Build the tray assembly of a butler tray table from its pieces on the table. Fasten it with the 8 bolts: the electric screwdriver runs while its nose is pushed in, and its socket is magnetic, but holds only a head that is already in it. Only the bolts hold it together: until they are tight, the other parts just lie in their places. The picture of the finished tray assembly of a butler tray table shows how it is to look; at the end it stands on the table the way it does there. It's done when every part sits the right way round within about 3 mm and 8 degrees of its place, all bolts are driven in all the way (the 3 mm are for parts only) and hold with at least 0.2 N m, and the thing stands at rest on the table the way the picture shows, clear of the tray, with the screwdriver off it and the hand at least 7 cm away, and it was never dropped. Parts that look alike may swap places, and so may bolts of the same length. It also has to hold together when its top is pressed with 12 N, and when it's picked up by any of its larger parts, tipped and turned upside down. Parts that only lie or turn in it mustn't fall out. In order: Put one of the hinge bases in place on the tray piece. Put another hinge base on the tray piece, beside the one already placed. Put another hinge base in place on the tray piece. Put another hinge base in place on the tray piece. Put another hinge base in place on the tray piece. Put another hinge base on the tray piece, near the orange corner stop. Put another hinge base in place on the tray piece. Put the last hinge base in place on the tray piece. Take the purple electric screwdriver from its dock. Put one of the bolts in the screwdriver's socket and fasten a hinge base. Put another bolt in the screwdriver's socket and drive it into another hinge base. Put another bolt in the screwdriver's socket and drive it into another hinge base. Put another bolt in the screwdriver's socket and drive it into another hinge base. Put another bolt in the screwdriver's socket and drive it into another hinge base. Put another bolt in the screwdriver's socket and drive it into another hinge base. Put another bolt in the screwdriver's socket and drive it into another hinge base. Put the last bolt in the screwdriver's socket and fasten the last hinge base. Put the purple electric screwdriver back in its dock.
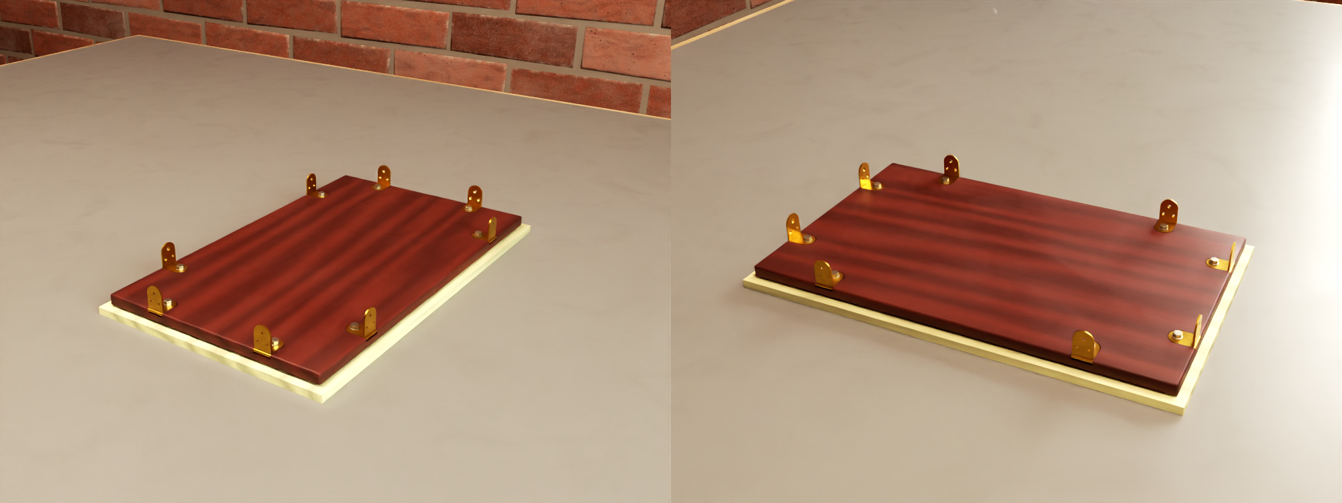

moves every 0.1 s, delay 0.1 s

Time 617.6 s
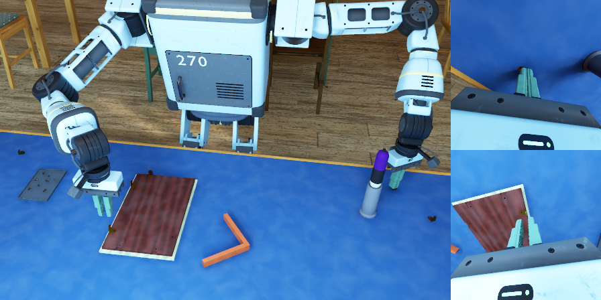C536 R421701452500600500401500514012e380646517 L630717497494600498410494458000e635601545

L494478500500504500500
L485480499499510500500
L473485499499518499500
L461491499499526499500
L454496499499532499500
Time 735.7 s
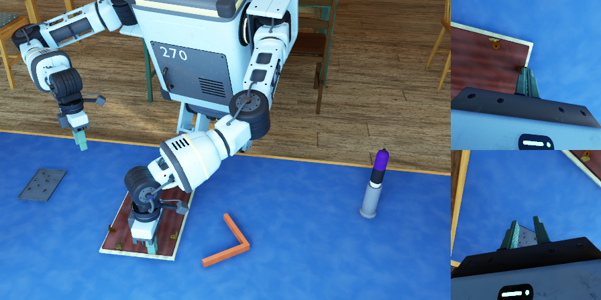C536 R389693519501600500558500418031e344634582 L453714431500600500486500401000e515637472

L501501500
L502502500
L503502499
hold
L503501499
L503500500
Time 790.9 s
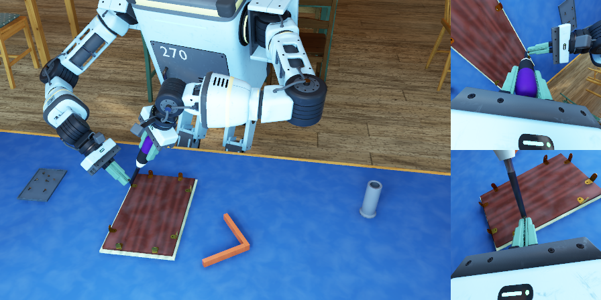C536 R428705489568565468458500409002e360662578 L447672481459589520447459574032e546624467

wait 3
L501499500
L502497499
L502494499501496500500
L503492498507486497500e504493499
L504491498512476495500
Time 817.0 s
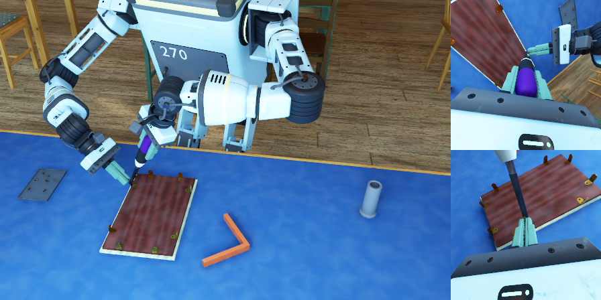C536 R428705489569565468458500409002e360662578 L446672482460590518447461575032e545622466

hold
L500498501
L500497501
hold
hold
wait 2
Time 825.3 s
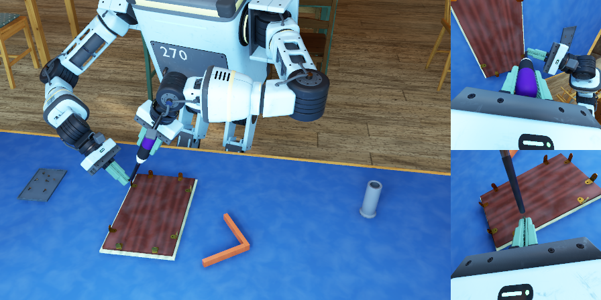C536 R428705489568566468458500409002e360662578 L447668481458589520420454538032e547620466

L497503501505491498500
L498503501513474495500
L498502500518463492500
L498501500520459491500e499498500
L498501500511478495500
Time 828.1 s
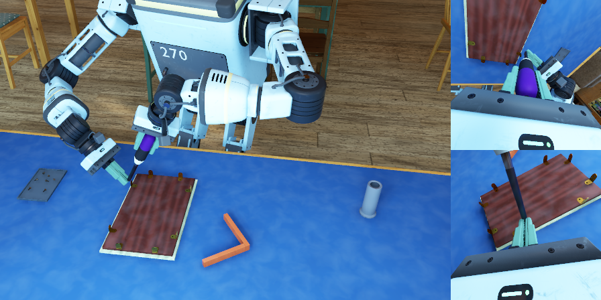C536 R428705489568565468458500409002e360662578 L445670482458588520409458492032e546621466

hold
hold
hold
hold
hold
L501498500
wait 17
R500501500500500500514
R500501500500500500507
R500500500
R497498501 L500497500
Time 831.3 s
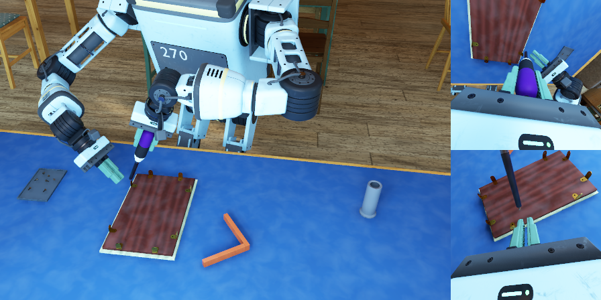C536 R421704491565569469462494408007e357660580 L444668483464591519407463500032e541619465

R451506504491477523500 L477503522487518485500
R449506504492475525500 L477503521488519485500
R450508504494474524500 L480504520491517486500
R449507503496473524500 L484504516493513489500
R449507502498471523500 L490504510495508493500
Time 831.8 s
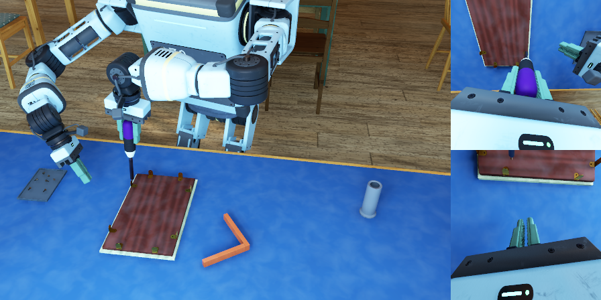C536 R395707493543588481510474404007e352649578 L433670494494600505407492535032e510610469

R449506501499470522500 L496503504498504497500
R452506501501471520500e498485487 L499501501
R453506501503472519500 L500500500500500500500
R460507501503476516500
R471509502503482512500
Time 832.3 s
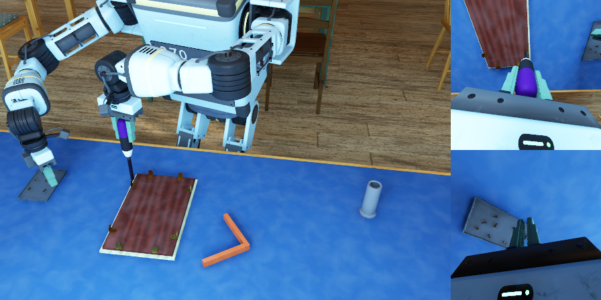C536 R368711494512599495566489426007e350642572 L430671497501600501409500542032e503610472

R483508501502489507500
R493506500501495503500
R498503499
hold
hold
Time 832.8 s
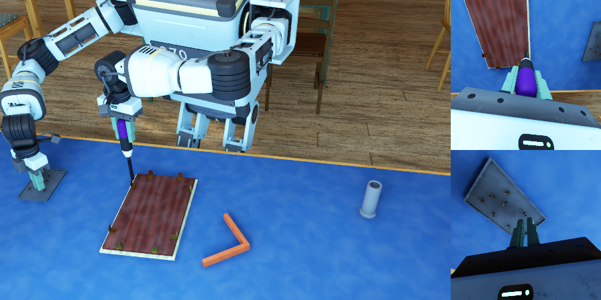C536 R359714495500600500580499439007e351642569 L430671497501600501409500542032e503610472

hold
hold
hold
hold
hold
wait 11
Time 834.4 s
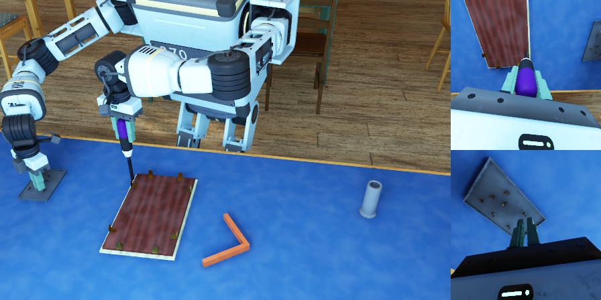C536 R360714495501600500579499439007e351642569 L430671497501600501409500542032e503610472

hold
hold
hold
hold
hold
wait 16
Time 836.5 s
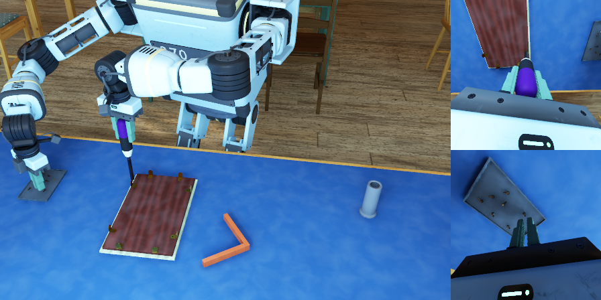C536 R360714495501600500579499439007e351642569 L430671497501600501409500542032e503610472

hold
hold
hold
hold
hold
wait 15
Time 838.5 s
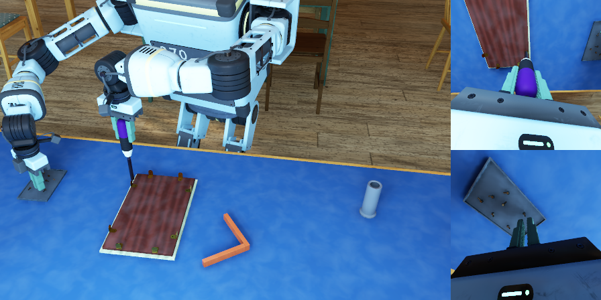C536 R360714495501600500579499439007e351642569 L430671497501600501409500542032e503610472

hold
hold
hold
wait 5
L500500501
L500501501
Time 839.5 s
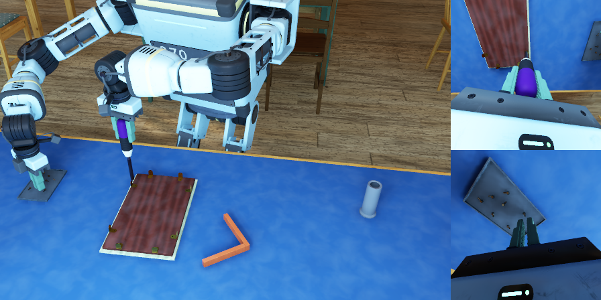C536 R360714495501600500579499439007e351642569 L430671497501600501409500542032e503610472

L500502502
L501502503
L501502504
L501503503
L501504503
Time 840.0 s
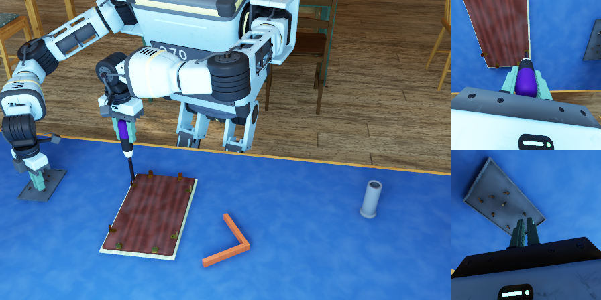C536 R360714495501600500579499439007e351642569 L430673498501600501409500542032e503611472

L501504502
L501504501
L501504501
L500505500
L500505500
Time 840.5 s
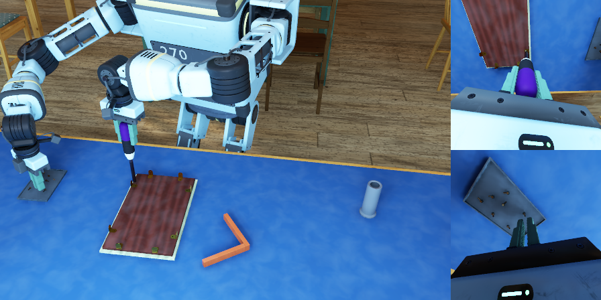C536 R360714495501600500579499439007e351642569 L431676499501600501409500542032e503612472

L500505500
L500504500
L500504499
L500499500
hold
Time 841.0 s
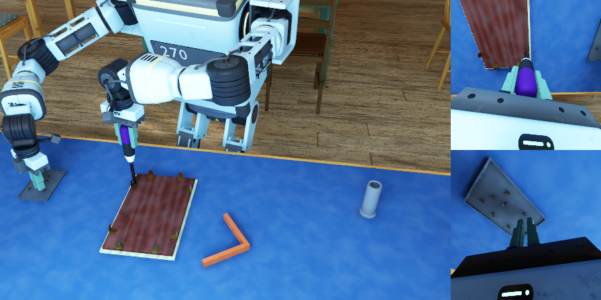C536 R360714495500600500579499439007e351641569 L431678499501600501409500542032e502614472

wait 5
L500500500
L500501500
L501502501
L502502502
L502501501
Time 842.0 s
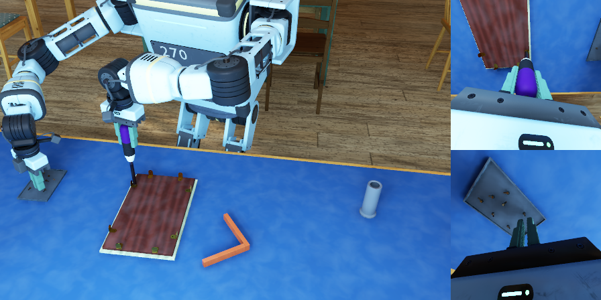C536 R360714495500600500579499439007e351642569 L431678499501600501409500542032e502613472

L502500499
L501501497
L500500497500500499500
L501500499
L501500501
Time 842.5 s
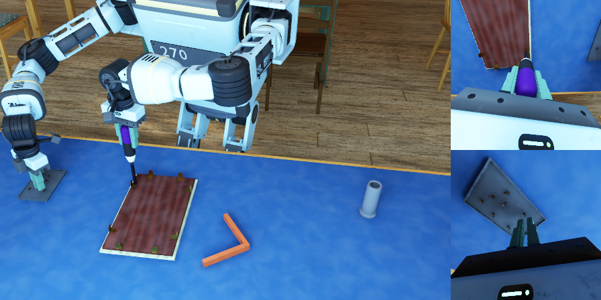C536 R360714495501600500579499439007e351642569 L431678499501600502409500542032e503614472

L502500501
L502501500
hold
hold
L500500500
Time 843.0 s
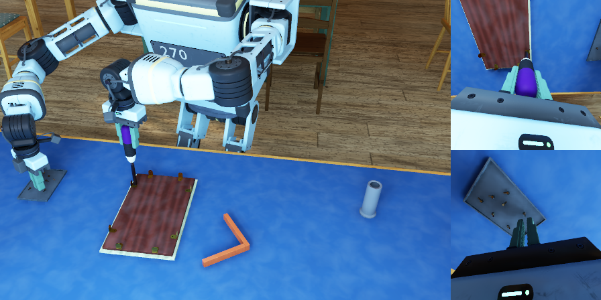C536 R360714495501600500579499439007e351642569 L432678499500600501409499542032e504614471

L499500500
hold
L500500500
hold
hold
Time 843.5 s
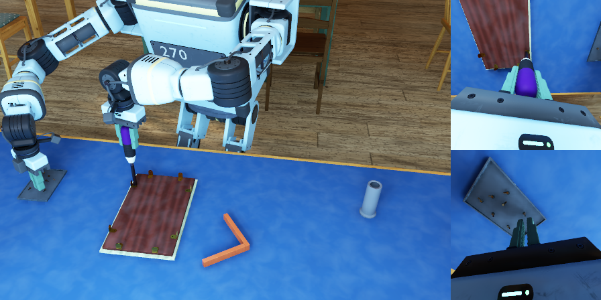C536 R360714495501600500579499439007e351642569 L431678499500600501409500542032e503614472

Le503546505
hold
L502502499
L500501500
L499501501
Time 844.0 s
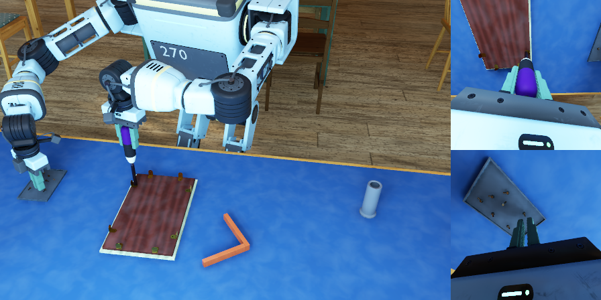C536 R360714495500600500579499439007e351641569 L432679499501600501409500542032e504626473

L498500501
L500500501
hold
L502500500
L502501500
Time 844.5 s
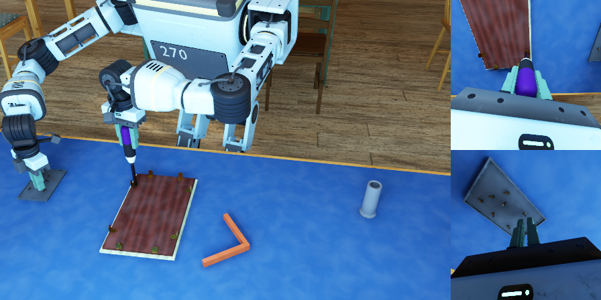C536 R360714495501600500579499439007e351641569 L431679499501600501409500542032e504626473

L502501500
L502500500
L501501500
L500501500
hold
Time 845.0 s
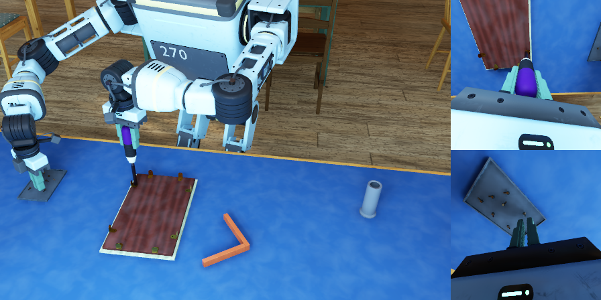C536 R360714495501600500579499439007e351641569 L432679499500600501409500542032e505626473

hold
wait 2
Le499529508
L500500500
L500500500
L499500499
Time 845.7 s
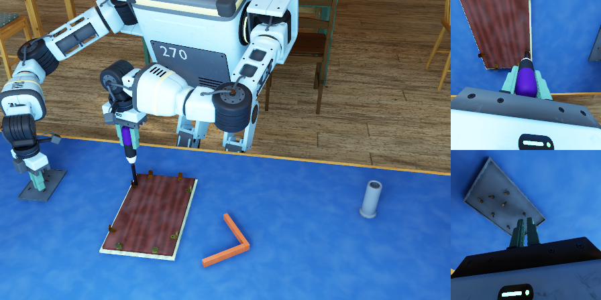C536 R360714495501600500579499439007e351642569 L432678499500600501409500542032e504633475

L497500501
L497500500
hold
L500500498
L502500498
